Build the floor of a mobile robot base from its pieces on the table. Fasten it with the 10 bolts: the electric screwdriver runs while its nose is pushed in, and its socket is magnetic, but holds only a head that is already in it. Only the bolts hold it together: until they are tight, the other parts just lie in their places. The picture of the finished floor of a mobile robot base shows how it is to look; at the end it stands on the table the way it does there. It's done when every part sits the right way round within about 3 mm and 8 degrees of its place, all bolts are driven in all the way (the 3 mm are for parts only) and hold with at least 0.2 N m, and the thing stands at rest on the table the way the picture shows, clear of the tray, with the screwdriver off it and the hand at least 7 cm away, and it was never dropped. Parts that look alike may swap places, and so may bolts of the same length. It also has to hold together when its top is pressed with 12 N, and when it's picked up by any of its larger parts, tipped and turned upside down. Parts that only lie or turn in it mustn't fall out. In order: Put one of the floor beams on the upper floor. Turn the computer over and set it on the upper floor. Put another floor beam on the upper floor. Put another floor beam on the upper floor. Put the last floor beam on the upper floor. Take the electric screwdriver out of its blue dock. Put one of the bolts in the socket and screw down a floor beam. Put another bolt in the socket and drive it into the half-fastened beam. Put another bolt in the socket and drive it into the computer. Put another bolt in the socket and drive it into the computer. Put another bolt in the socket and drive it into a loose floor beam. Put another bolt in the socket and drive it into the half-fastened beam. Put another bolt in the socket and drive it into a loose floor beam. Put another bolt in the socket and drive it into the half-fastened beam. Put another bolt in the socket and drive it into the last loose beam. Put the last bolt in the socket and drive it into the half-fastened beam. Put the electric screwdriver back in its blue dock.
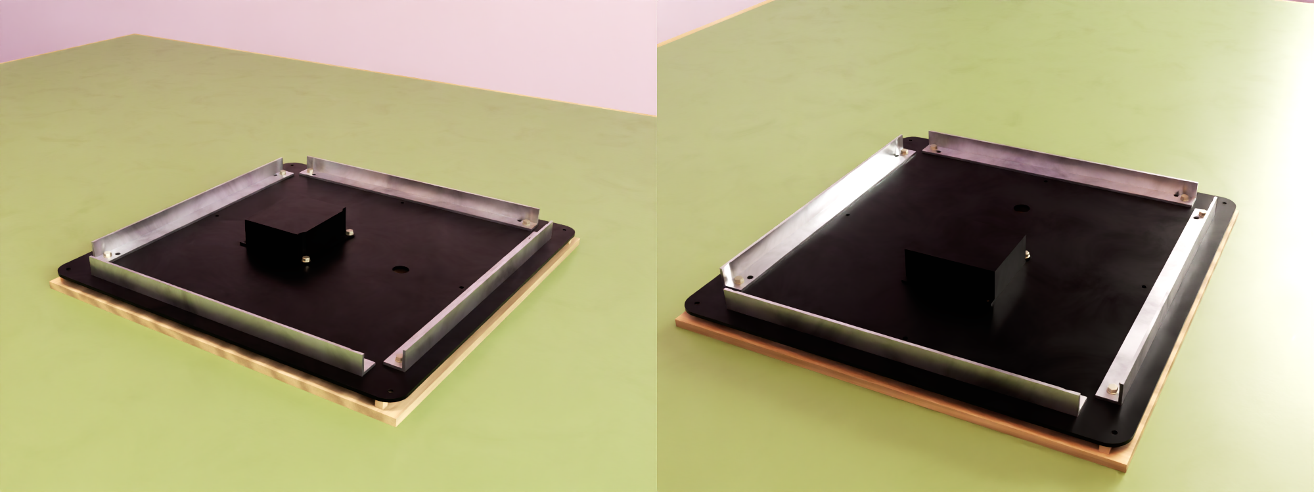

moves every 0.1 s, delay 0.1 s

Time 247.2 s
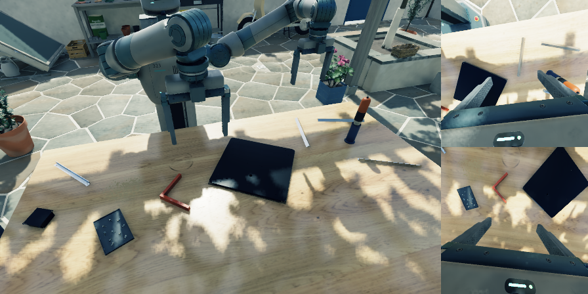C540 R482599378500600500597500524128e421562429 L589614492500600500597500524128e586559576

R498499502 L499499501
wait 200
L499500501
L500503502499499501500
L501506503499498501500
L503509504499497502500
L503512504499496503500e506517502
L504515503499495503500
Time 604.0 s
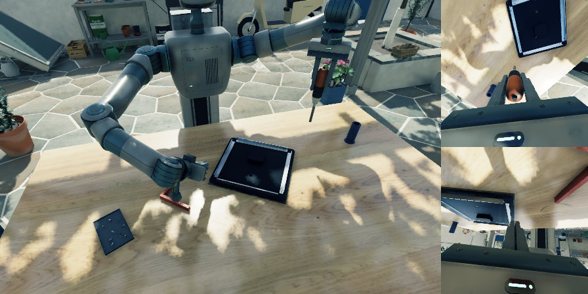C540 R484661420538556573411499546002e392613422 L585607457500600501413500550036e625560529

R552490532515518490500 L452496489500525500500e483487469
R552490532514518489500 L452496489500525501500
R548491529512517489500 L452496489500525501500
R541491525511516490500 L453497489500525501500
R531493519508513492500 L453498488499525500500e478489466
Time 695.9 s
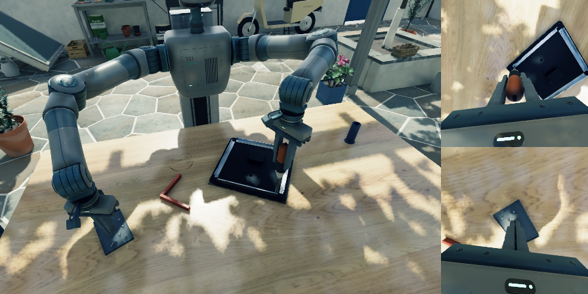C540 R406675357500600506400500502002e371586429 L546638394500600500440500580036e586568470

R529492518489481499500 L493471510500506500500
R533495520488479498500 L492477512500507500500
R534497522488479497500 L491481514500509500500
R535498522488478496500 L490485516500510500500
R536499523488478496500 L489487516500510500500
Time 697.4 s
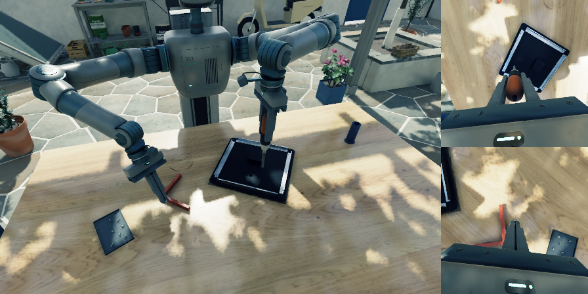C540 R449672384537589473441500419002e352584439 L531622411501600500477500597036e587558475

R537496525493478489500 L488491516500510500500
R537497525494478489500 L488492515500510501500
R537497526494478488500e500513498 L488493515500510501500
R537497527495478488500 L488494515500510500500
R537496529496478487500 L489494516500510500500
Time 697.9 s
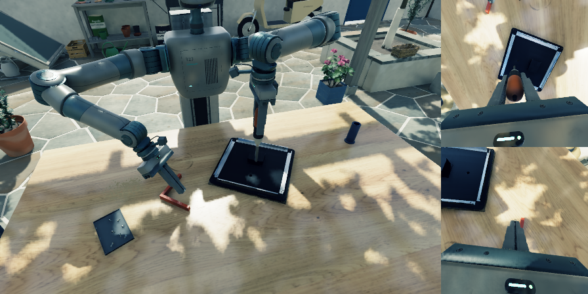C540 R462671393556580480466500406002e351589440 L527620416500600500490500599036e587556476

R537496529497478487500 L488495516500510500500
R537495529497478487500 L489495516500510500500
R537496529498478487500 L489495516500510500500
R537497530499478486500 L488496516500510500500
R536497530500477486500 L488496516500511500500
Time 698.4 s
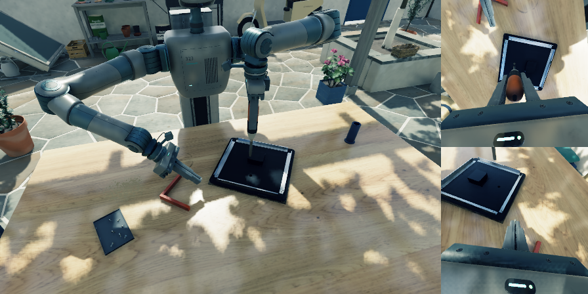C540 R477670405573568498497501400002e353599438 L522618422501600500504500600036e587555477

R536496530500477486500 L487497517501510500500e497497499
R535495530501477486500 L487497516501510500500
R535495530502478487500 L487497516500510500500
R534495530503478487500 L488497516500510501500
R533495530503478487500 L488497516500510501500
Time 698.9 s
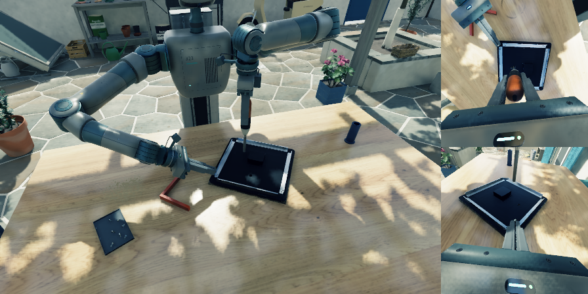C540 R491669417581553524528501404002e361616435 L516618428501600500518500598036e586554476

R532495530504478487500 L488498516500510501500
R532495530505478488500 L488499516500510500500
R531496530506478488500e547530488 L489500515500510500500
R529496529506479489500 L491501513500509500500
R526496526506481491500 L493505511500508500500
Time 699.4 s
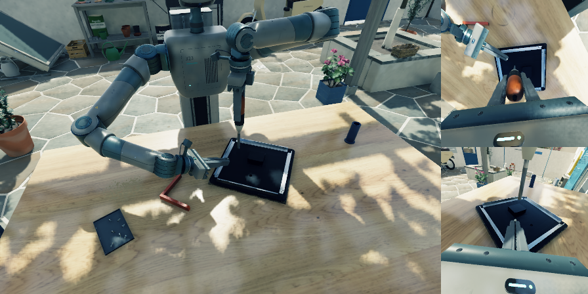C540 R504668429576537553557500418002e377630431 L511618433500600500532500595036e585554476

R521496521505485493500 L496509508500506500500
R515496516504489495500 L500512505
R509498511502493497500 L502511503
L503509502500501500500
R502499503 L502506501
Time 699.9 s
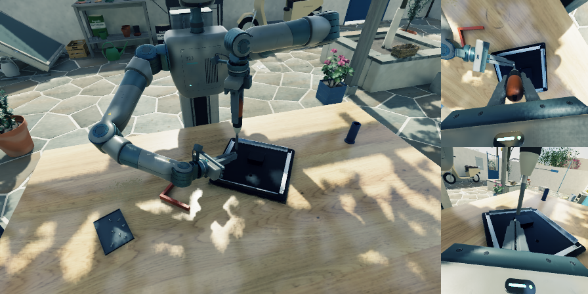C540 R510667435569528566569500428002e388635429 L511623435500600500537500593036e586557475

hold
hold
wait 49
L499498502
L497499503
L494500504
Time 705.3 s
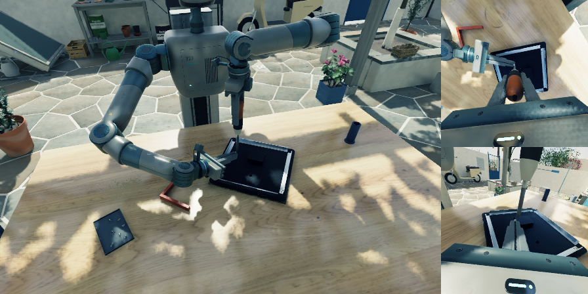C540 R510667435569529566569500428002e389635429 L511624435500600500538500593036e586558475

L494501503e495499498
L496501501
L499501501
L500501501500499500500
L500502501500494500500
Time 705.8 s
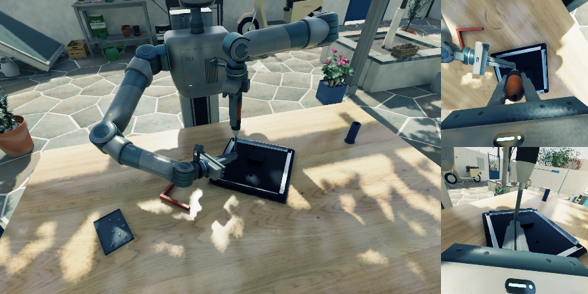C540 R510667435569529566569500428002e389635429 L509626435500600500538500593036e585557474

L500501501500487500500
L500501501500471500500
L500499500500454500500
R500498501 L500499500500441500500e495484505
L500499500500435500500
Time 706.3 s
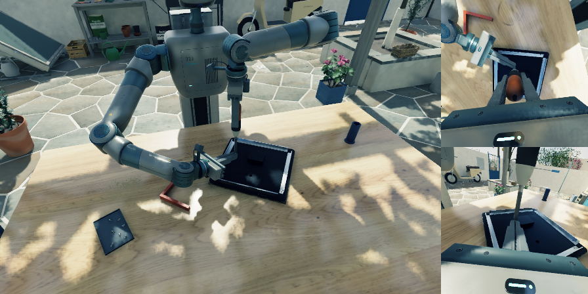C540 R510667435569529566569500428001e389635429 L510626435500600501494500600036e584554475

L501500500499433500500
L501500501499435500500e493481506
L501500501500453500500
L500499501500478500500
L499499501500510500500
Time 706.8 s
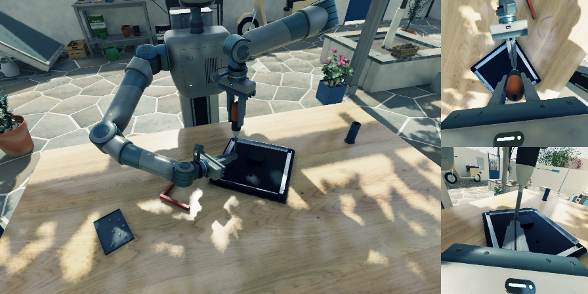C540 R510667435569529566569500428001e389635429 L510627435500600500426500568036e582547478

L499499502500536500500
L499500502500554500500e504519492
L500500503500562500500
L500500503500566501500
L500499503500564501500e506521493
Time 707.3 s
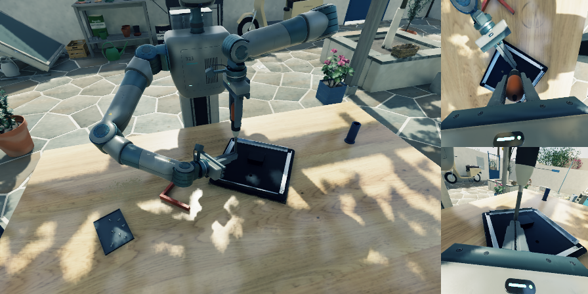C540 R510667435569529566569500428002e389635429 L509627435501600500495500600036e584554475

R500498501501500499500
L500499502500515500500
L500498501500499500500
L500497501
hold
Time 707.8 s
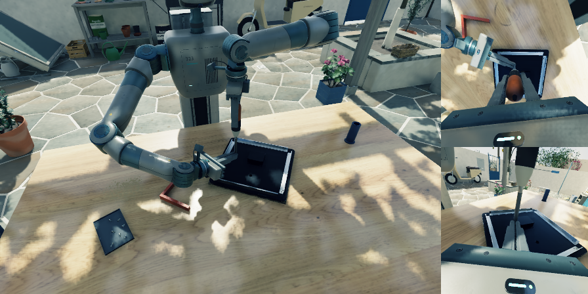C540 R510667435569528566569500428002e389635429 L509627435500600500517500599036e585556475

hold
L501498501500499500500
hold
hold
hold
hold
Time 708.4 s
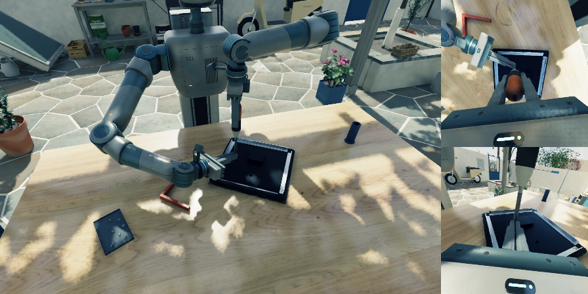C540 R510667435569528566569500428002e389635429 L510627435500600500516500599036e585556475

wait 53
R500500501500500501514
R500500501500500501508
hold
hold
hold
R498500499
R494500496499500500500
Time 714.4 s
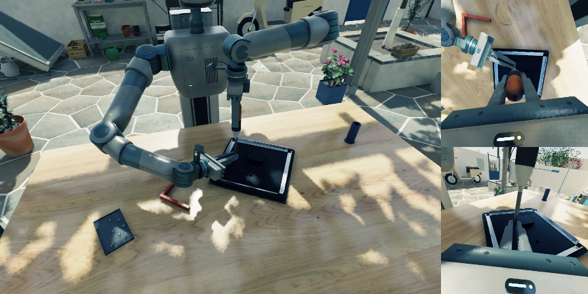C540 R510667435569528566569501428009e389635429 L510627435500600500516500599036e585556475

R486502488
R477503481497499502500 L501498501
R466504473495498505500 L505498500
R458504467492497508500 L513500499
R450503461489496511500 L526502497
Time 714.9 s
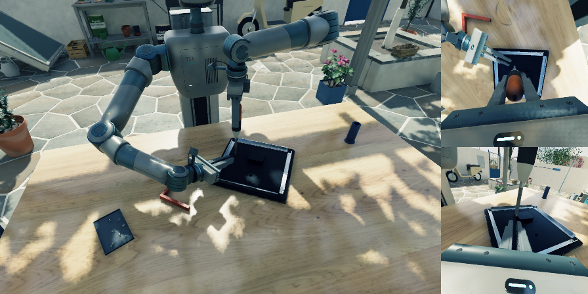C540 R502669428567533566570500429009e385632429 L511627435500600500516500599036e586556475

R446502457487495513500e493465492 L539504495
R442502454485494515500 L552505493
R442503453484494515500 L559507491
R441502454483494515500 L555511492
R441502454483494515500 L545515494e526516516
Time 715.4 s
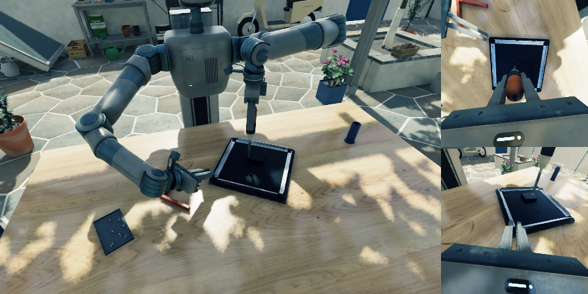C540 R480670409555556562575500434009e382618426 L528629432500600500516500599036e599562483

R439501454483493515500 L529518498
R438501453483493515500 L517520500
R438501453483493514500 L507520502
R439501452482494514500e502474497 L503518502
R439500452482494514500 L500513502
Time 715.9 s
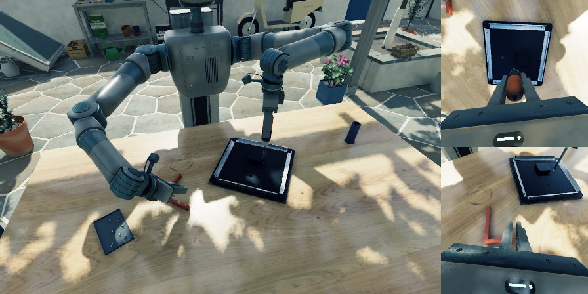C540 R455671389537578550580500441009e381607425 L539638431500600500516500599036e604567486

R438498451481494514500 L500508502
R438497451481494513500 L500503502
R438497451481494513500
R438498450481494512500
R438499451481494512500
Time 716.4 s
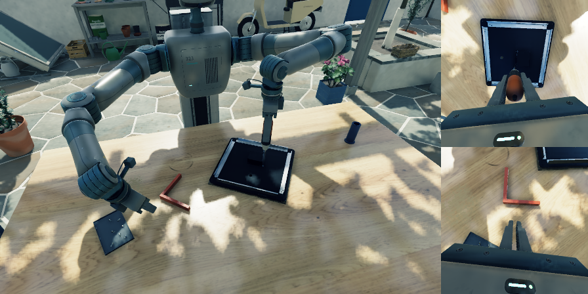C540 R430671369519594530585500447009e379599425 L539641432501600500516500599036e604569486

R441499452480494512500
R445501455481494511500
R455506460483494509500
R465511466487495507491 L500498501
R477516476491497505500
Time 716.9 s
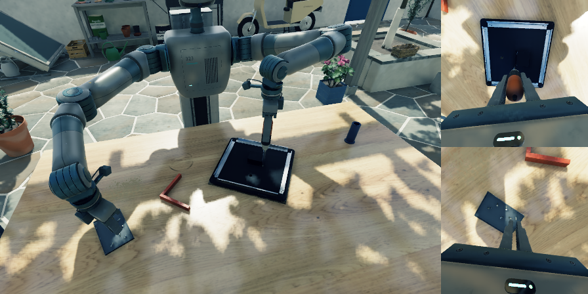C540 R408672349504600507589499454009e377597425 L539641432501600500516500599036e604569486

R486518486494498504500
R494516494
R498512499
R500506501
hold
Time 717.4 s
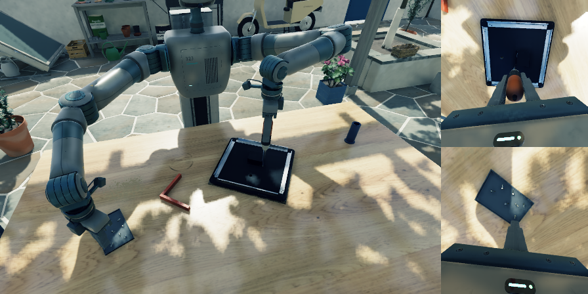C540 R404678344500600501590500456000e378600425 L539641431500600500516500599036e604569486

hold
L500498501
hold
hold
hold
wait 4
